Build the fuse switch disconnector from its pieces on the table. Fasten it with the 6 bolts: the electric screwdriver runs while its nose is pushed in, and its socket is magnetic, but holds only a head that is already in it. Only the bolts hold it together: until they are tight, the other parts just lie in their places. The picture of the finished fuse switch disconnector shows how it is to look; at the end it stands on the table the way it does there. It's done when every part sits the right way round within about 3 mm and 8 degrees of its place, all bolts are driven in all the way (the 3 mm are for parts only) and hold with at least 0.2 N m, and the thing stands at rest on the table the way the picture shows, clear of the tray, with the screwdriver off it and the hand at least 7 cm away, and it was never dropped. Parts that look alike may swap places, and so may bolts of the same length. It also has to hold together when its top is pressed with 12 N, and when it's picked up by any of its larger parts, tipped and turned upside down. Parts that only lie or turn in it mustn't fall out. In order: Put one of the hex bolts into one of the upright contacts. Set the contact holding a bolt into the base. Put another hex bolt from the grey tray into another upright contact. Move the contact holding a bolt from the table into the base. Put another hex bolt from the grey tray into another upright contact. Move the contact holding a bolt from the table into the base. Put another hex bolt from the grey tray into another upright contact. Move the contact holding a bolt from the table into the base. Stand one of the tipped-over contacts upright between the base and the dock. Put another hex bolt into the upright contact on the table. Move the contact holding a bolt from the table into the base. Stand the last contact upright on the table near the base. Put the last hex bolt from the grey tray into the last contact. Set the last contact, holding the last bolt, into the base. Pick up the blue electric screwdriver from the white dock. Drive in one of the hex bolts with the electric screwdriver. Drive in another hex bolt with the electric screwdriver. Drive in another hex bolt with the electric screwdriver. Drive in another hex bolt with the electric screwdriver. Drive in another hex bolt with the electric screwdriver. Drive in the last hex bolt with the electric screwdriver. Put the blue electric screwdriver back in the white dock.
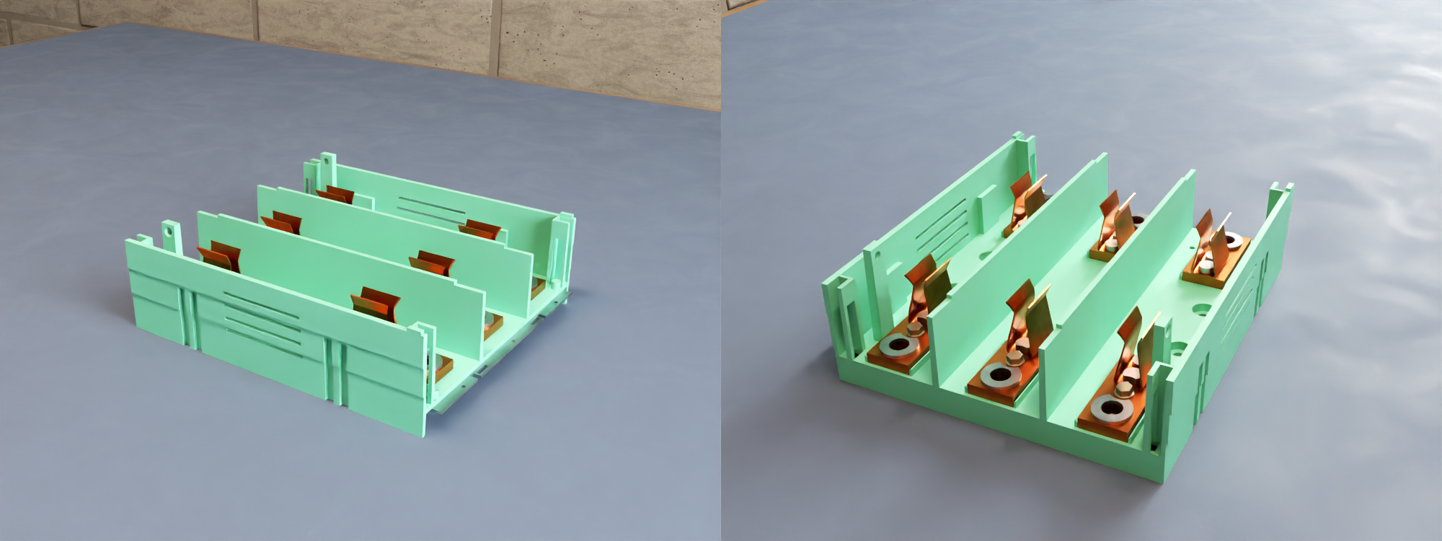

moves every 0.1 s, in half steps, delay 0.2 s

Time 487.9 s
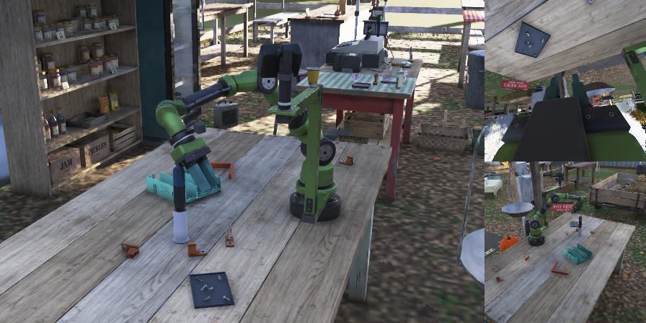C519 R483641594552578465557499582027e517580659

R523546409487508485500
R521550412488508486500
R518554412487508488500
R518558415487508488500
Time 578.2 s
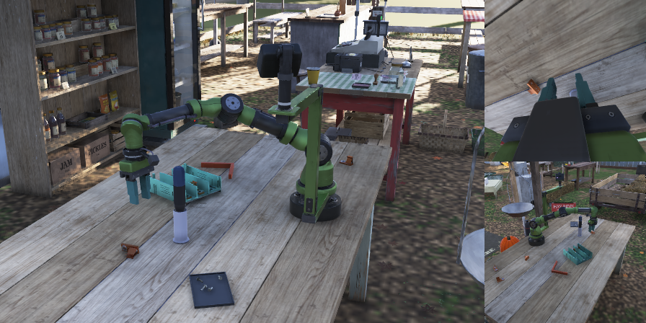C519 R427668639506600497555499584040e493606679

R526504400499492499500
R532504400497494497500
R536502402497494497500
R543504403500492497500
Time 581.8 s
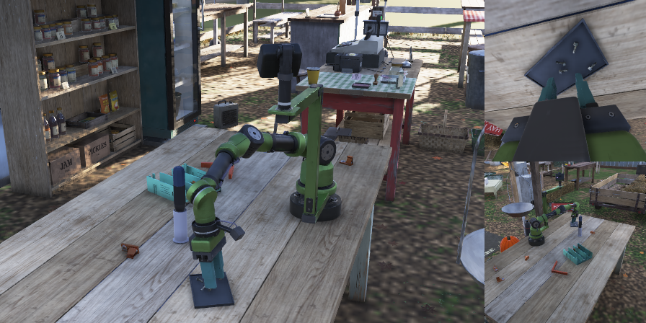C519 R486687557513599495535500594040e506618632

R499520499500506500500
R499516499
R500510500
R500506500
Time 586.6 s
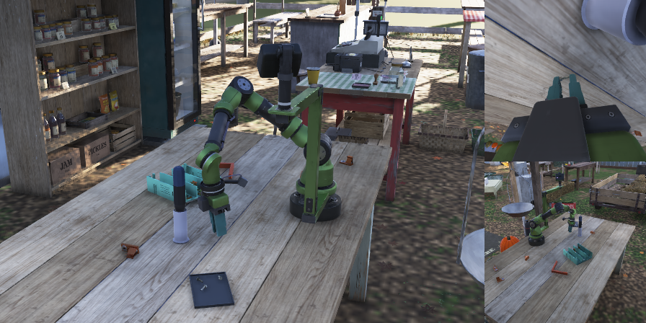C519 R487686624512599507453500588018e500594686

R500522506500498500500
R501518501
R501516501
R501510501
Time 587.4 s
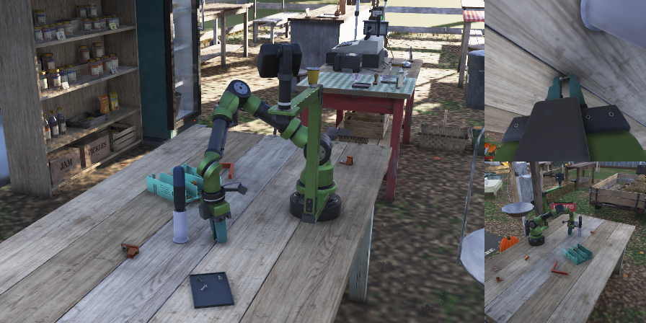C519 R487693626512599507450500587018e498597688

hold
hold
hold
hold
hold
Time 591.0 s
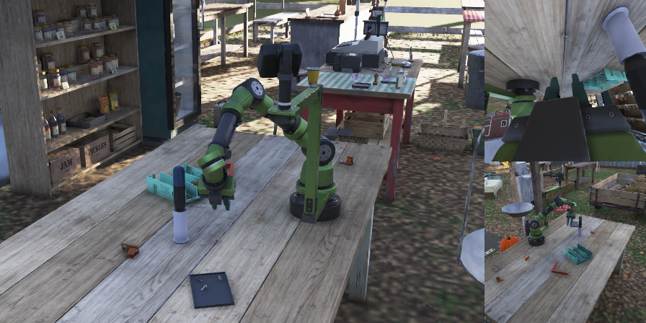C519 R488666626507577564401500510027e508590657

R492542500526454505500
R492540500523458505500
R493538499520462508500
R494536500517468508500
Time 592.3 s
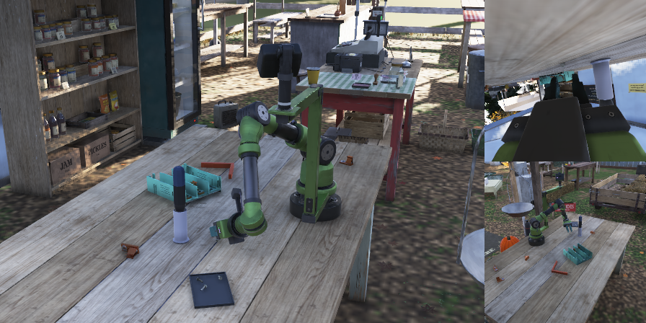C519 R485684625456548576413500450027e511602637

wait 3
R500500500500500500490
R500506500
R499512501
R499518501
R500520500
R501518499
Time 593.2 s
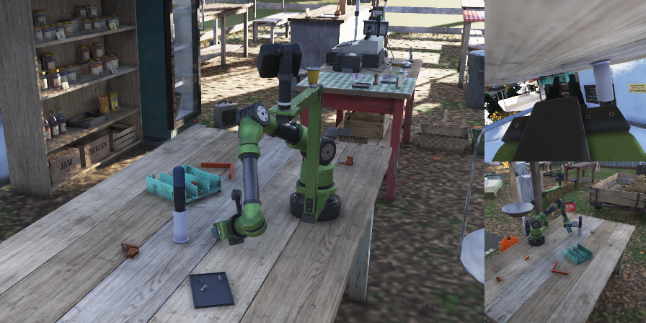C519 R485685625456548576413500450017e510603637

R500514500
R500510500
R500506500
hold
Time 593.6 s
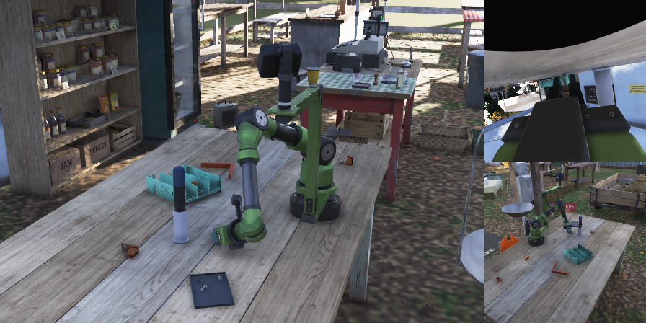C519 R485689625456548576413500450017e510605636

hold
R500500500500500500483
hold
hold
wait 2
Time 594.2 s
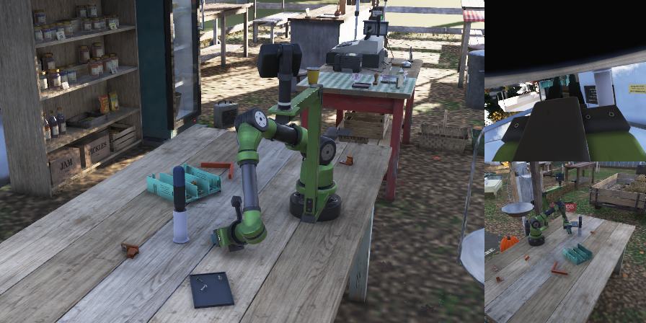C519 R485690625456548576413500450017e509606635

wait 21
R500498500
R500488500
R500476500
R500456503499506499500
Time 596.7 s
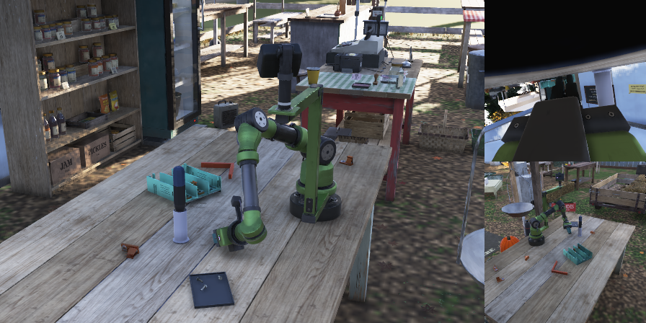C519 R485690625456548576413500450008e509606635

R502434504497514497500e509458525
R500416511494522497500
R496404521491530497500
R488402533490534496500
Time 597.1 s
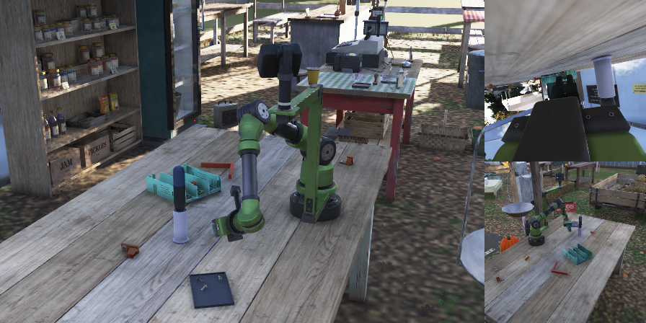C519 R485681626460550577411500454008e511599639

R485406541490536496500
R481414549491538497500
R477422553490538499500e510466548
R473426560489540500500
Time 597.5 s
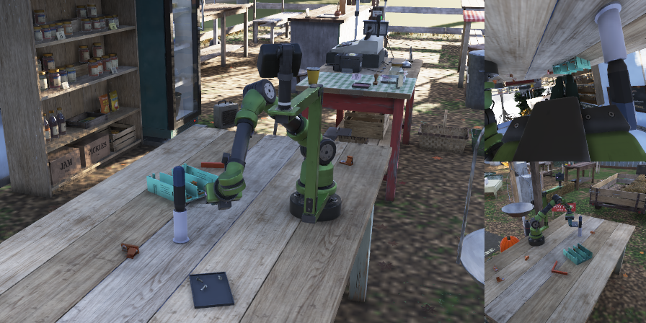C519 R483660632481557580403500477008e516586649

R475430567489542500500
R475438576489542500500
R475444581487542502500
R476448585489544503500
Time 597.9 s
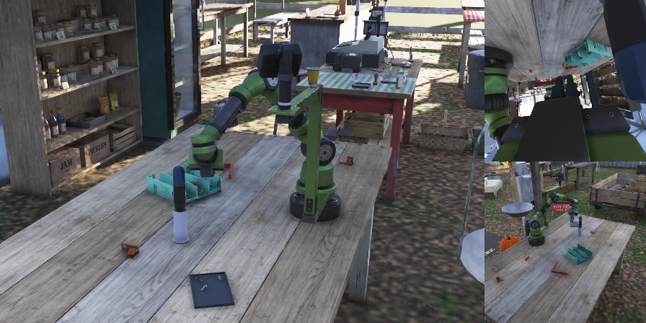C519 R478644645505564577400500507008e519579659

R477452588489544503500
R481458590487544505500
R484462592487546507500
R489468595489546509500
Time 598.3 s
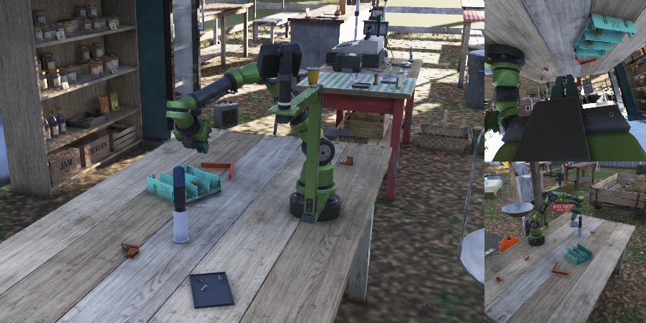C519 R473632663528571565408500539008e521575669

R494472596489546509500
R498474595490548510500
R499478596490548510500e498500548
R504482598492548512500
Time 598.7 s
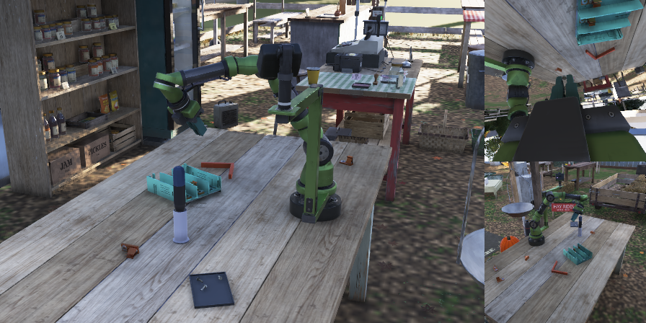C519 R471625683542579545427500568008e522573678

R506486597493550513500
R511488596495550514500
R515488597495550514500
R519490599497550514500
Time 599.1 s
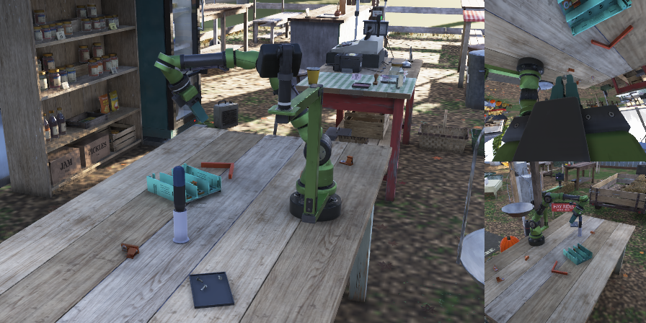C519 R472621704548585523456500590008e522573688

R523494597497550514500
R526498597499548516500
R528502596502550516500
R533504595503550514500
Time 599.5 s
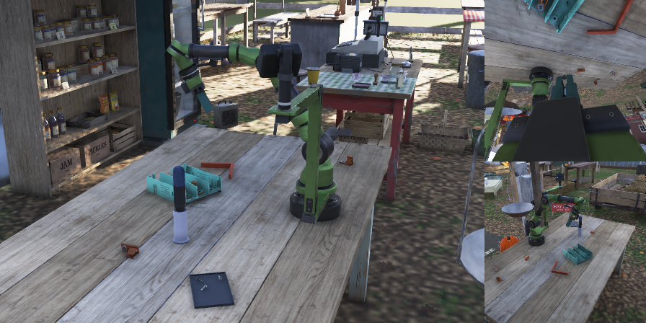C519 R476619725543590503493501600008e525574698

R539504595505550515500
R545506592506550517500
R547510589507550515500
R550514589507550513500
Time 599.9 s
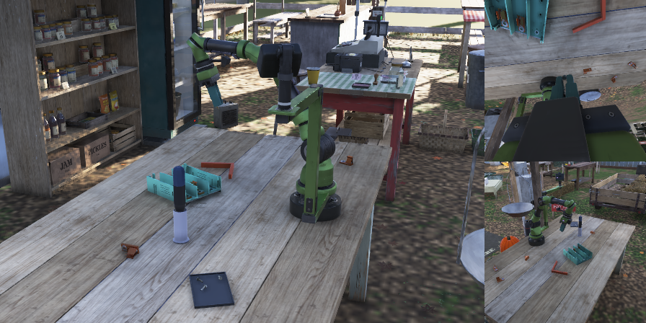C519 R483620746531595490530500595008e529574707

R553516589507550513500
R559516586510550513500e533500532
R563514585512550511500
R566516582513550510500
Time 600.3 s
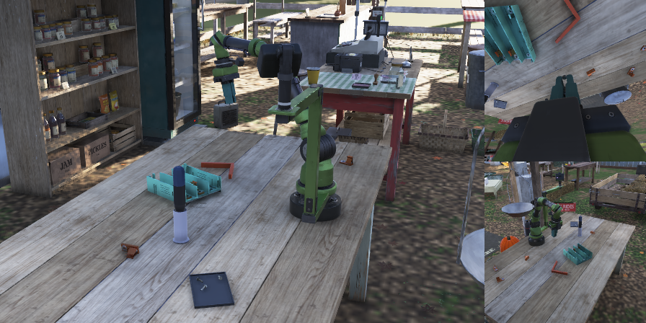C519 R494622765516598486563501577008e535575714

R568520579514548508500
R574522576513548507500
R577520573514548505500
R579522570516546504500
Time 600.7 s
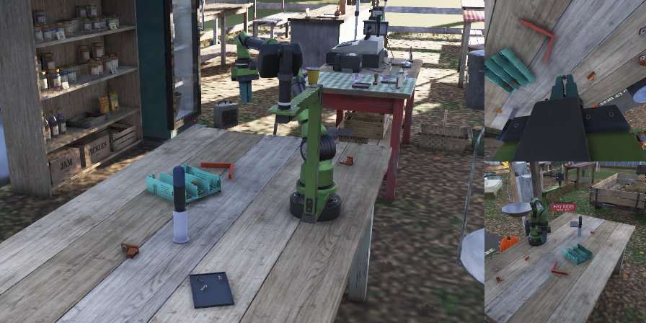C519 R509626783505600491587500549008e541575719

R581524566516546504500
R582530562514546503500
R581536560514546500500
R583538558514544500500
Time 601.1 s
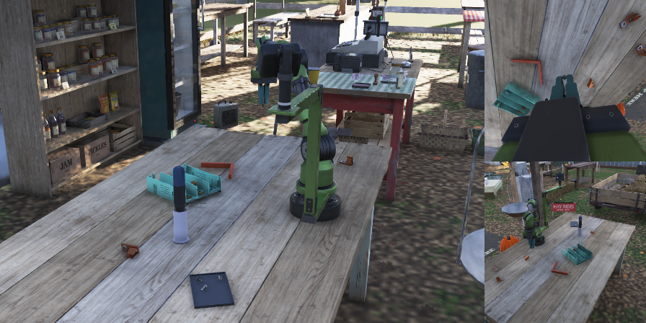C519 R526631798500600501599500515008e547575722

R586540552514542500500
R587544548513542498500
R587550545513542495500
R589558538513540495500e501518523
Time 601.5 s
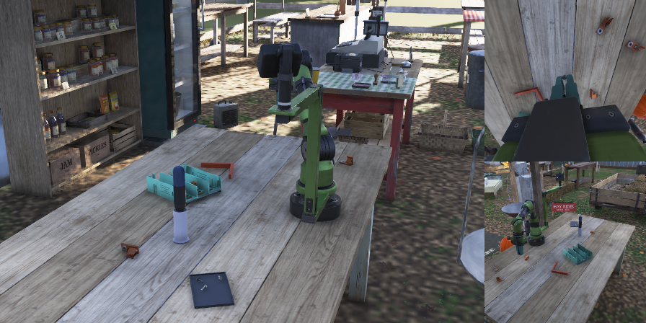C519 R544639810502599511598500482008e550577726

R587560531513538495500
R581566525511538494500e492524526
R577574524510536493500
R561580517510532493500
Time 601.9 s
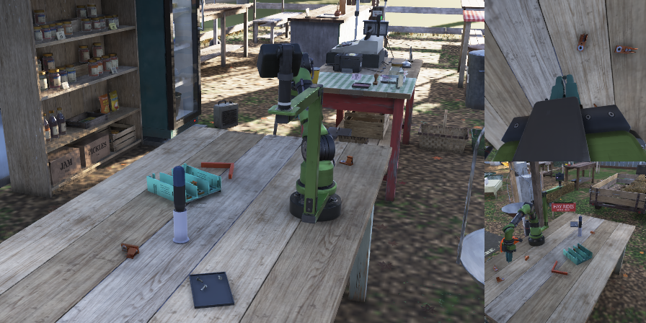C519 R563651818509598518588500453008e552581731

R548580513508530494500
R528574508506526494500
R516564504504520496500
R504550501503512497500
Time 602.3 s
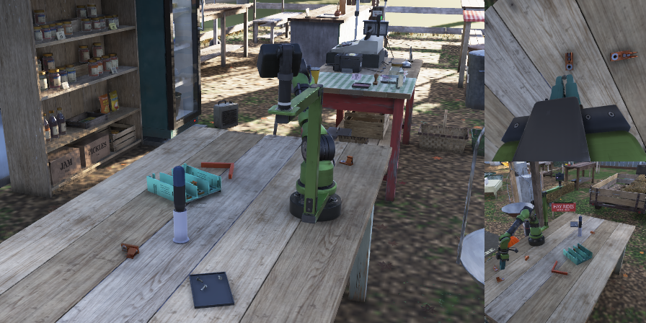C519 R577668822519596521574500432008e550588738

R503538500501508499500
R500526500
R500516500
hold
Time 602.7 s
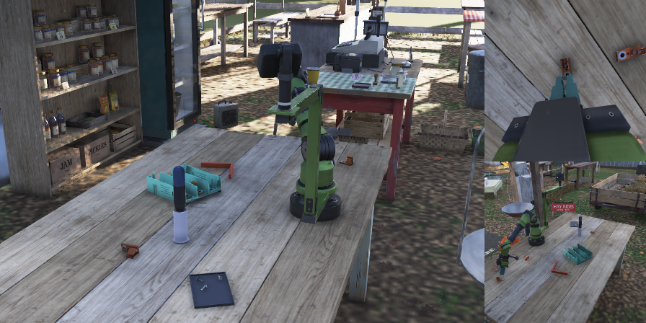C519 R579679823524595520565500424008e548594742

R500502500
hold
hold
hold
hold
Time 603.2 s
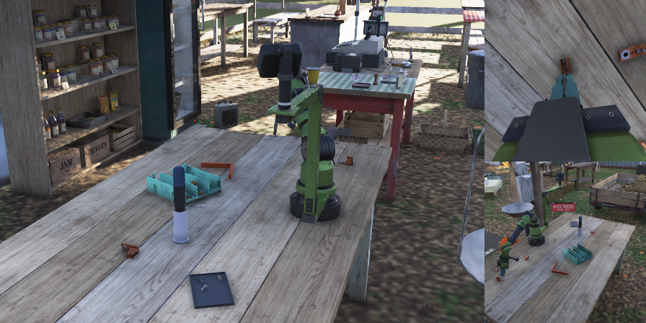C519 R579682823524595520565500424008e548595743

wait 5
R501506501
R504514501
R507524501
R509528503
R506524503
R501516501
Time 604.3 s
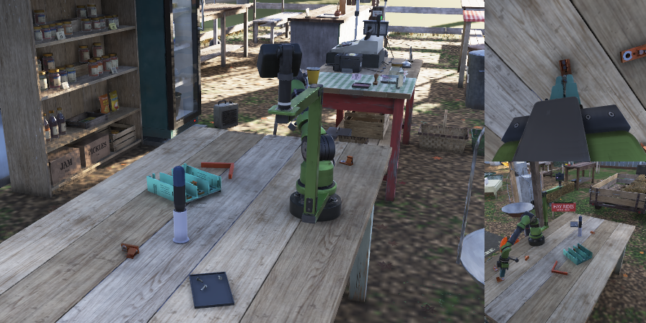C519 R580684823524595520565500424008e548596744

R500510500
R500506500
R501506501
R501506501
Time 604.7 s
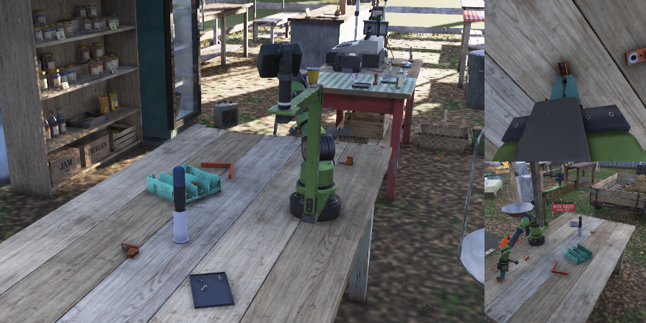C519 R581688823524595520565500424008e549598745

hold
R500502500
hold
hold
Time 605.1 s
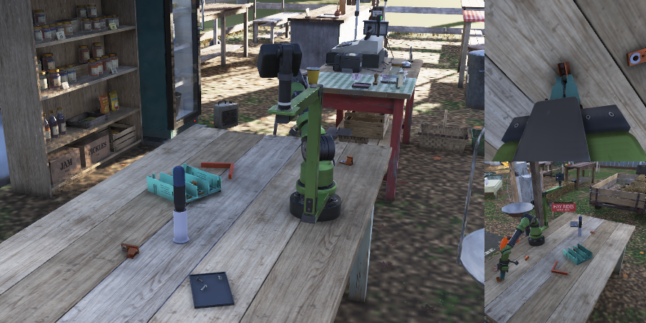C519 R581690823524595520565500424008e549599745

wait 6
R500500500500500500516
hold
hold
hold
hold
hold
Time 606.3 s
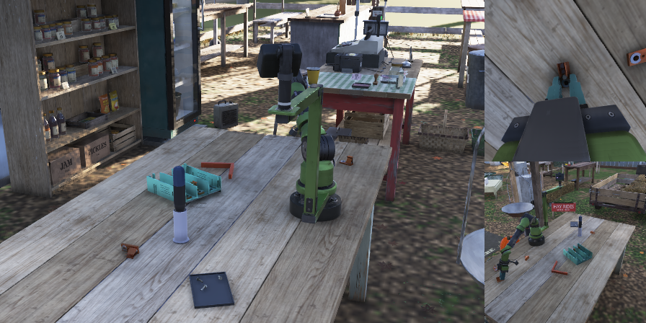C519 R581690823524595520565500424024e549599746

R503500500499500501500
R506500503496500504500e507510507
R509500505490500510500
R513500510486500514500e526528522
R514500514485500519500e530540526
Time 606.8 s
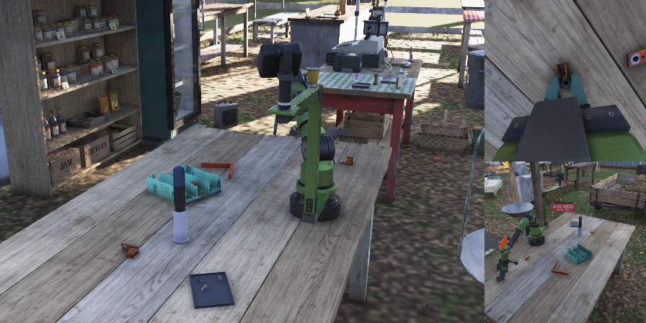C519 R582690824522596519565500424024e549599746

R516500515485500519500
R517498514483502517500e536558529
R517500511483502517500e522576529
R509502508488500516500e512576525
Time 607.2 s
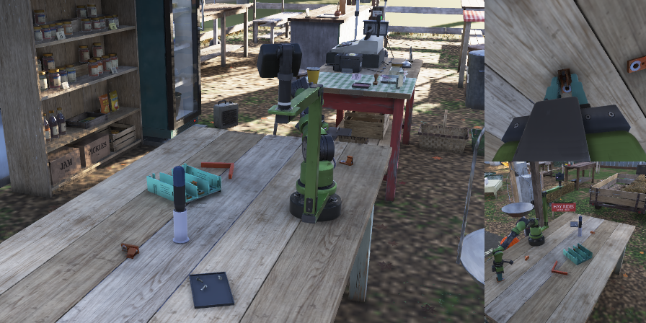C519 R584690826512599510565500424024e556607751

R502504504495498509500
R499504501e496518504
hold
hold
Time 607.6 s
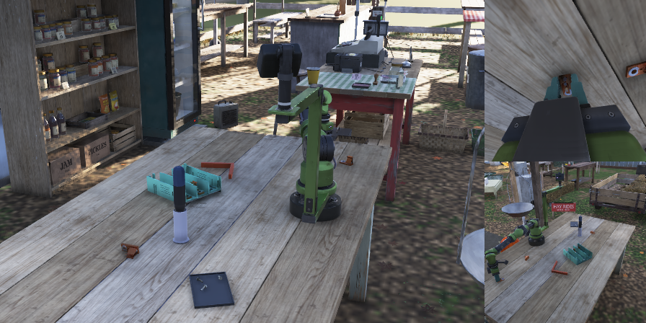C519 R587690828500600500565500424024e560621756

R500500500
R500500500500500500476
hold
R500500500
hold
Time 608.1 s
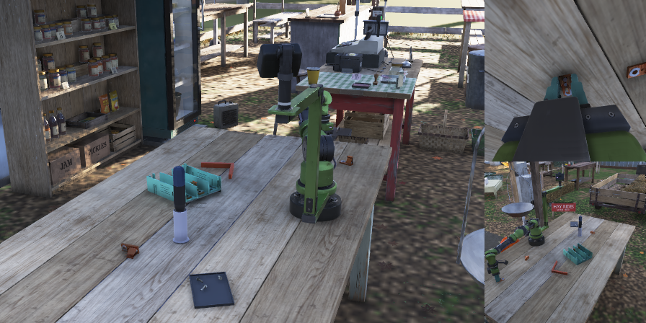C519 R587690828500600500565500424024e559622756

hold
hold
hold
hold
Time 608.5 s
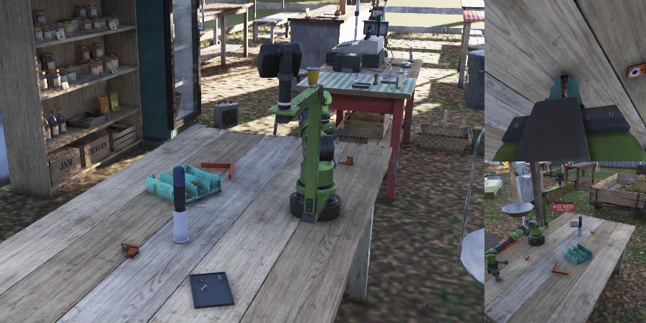C519 R587690828500600500565500424011e559622756

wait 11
R500498500
R500488500
R500474497
R494456492500496500500e484480493
R483444483500490500500
R462442467500484500500
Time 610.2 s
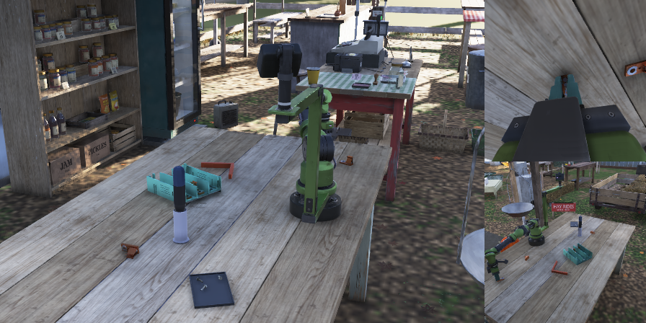C519 R587687828500600500565500424011e559620756

R444450446499478499500
R429460435499474499500
R424468432497472500500
R422474431497470500500
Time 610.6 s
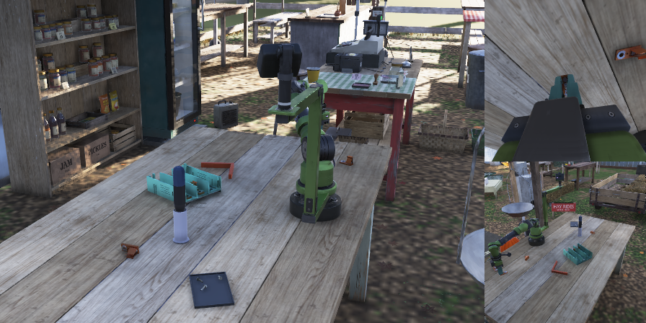C519 R579676821500600501573500432011e548608750

R422478431497470500500
R421482430500468500500
R421484430500466500500
R421486430499466499500
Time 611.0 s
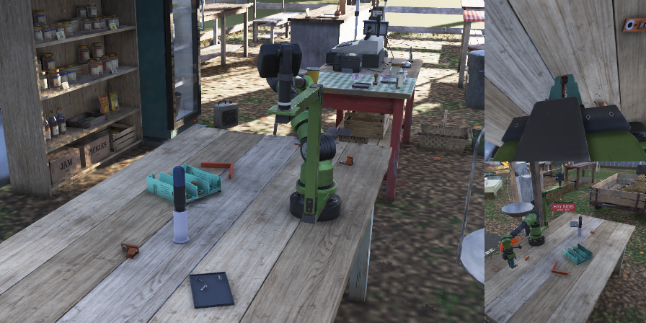C519 R563670807500600500586500449011e534593736

R421486430497466500500
R421488430497464500500
R423488430500464500500
R424490432500464500500
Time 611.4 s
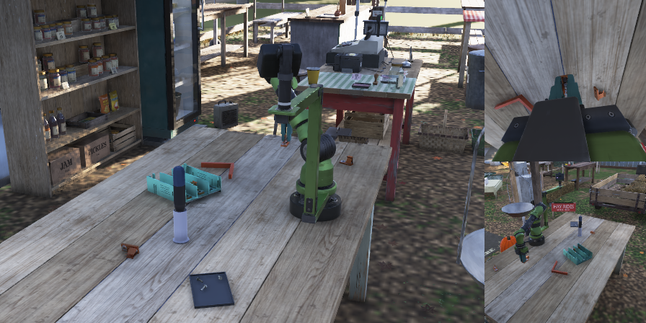C519 R545667792500600500596500472011e528582720

R422492434497466500500e496476438
R421494430499466499500
R423494427500464500500
R423492427499464501500
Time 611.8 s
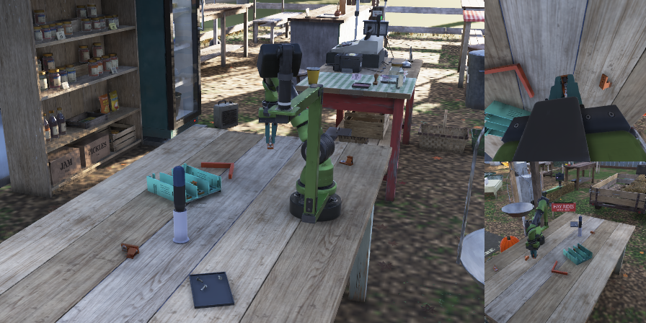C519 R528664777500600500600500499011e527575706

R422492428499466501500
R421496430500466500500
R421500430499466499500
R423500430499468499500e495498465
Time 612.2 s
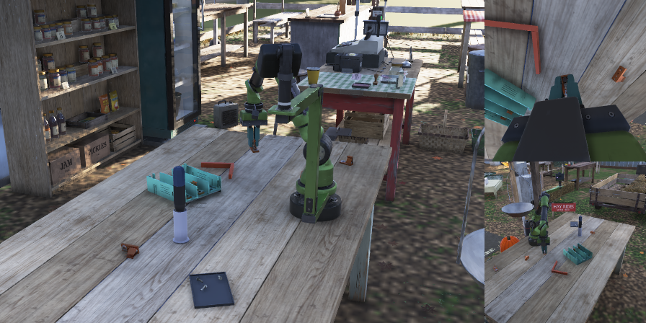C519 R511663761500600500597500525011e529570694

R423502430499468501500
R423504430499468501500
R422506428500470500500
R425508431500472500500
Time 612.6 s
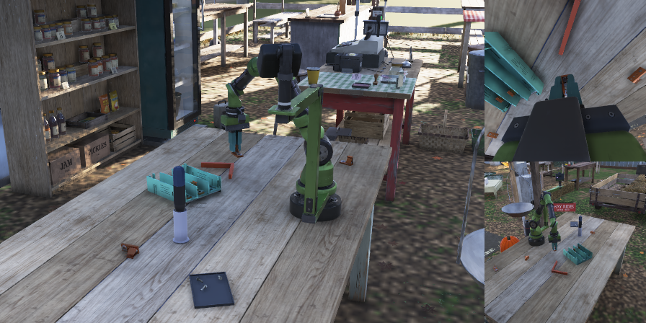C519 R495663746501600500588499548011e529570686

R429512435500476500500
R436514442499480501500
R447516452499484501500
R462522467500488500500
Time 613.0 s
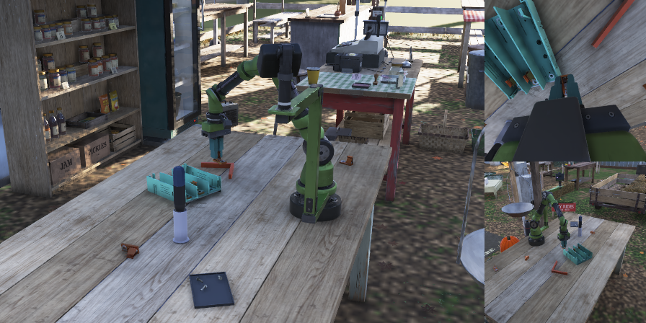C519 R478665732501600500576499566011e525571681

R478524482500492500500
R490520493
R497514500
hold
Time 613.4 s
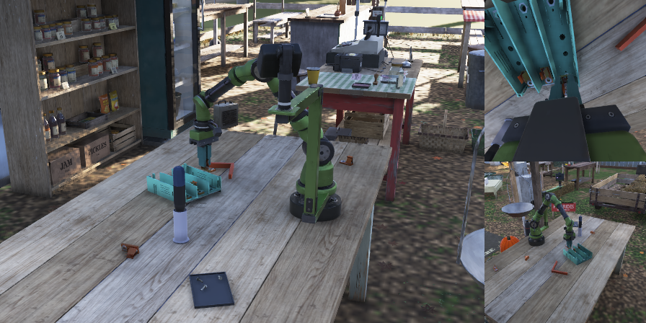C519 R470670724501600500569499573011e521574679

hold
hold
hold
hold
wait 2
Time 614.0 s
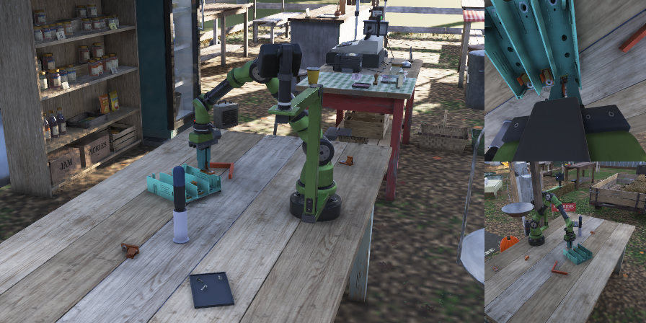C519 R469671724500600500569500573011e520575679

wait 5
R501502501
R501508501
R503518500
R503532500
R501544501e477516498
R501546501
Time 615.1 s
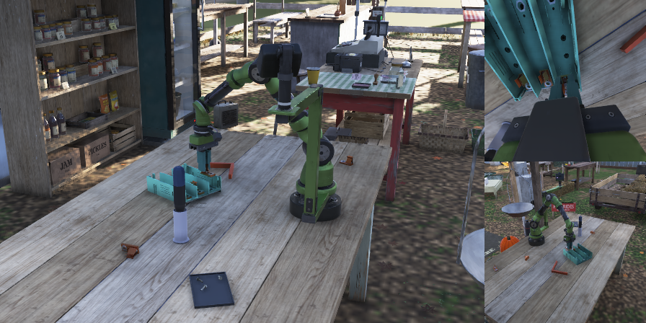C519 R470674724500600500569500573011e519575680

R500538503
R499526501
R500516500
R501508499
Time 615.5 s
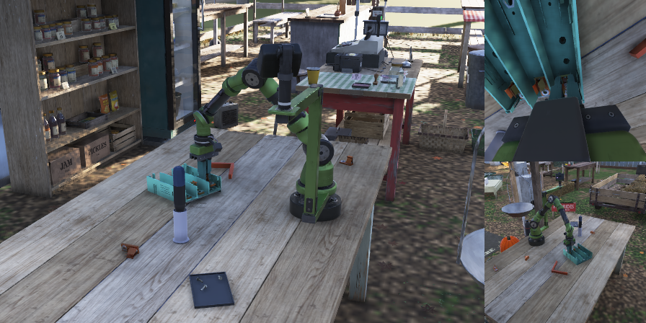C519 R470683724501600500569500573011e514579680

R501506499
hold
R500504500
R500506500
